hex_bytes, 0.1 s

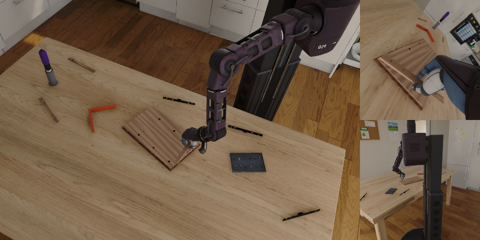R 97 1141 756, -3 100 2, -84 -4 54, 5, tips 13 26 104, 13 51 105, 5 38 55, -8 35 49, -18 35 44. Base. Camera 1208, 4 79 62, 100 -6 0

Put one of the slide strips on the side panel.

82183C8537FD811888FFF800800800800800800800800800800800800800800800800800800
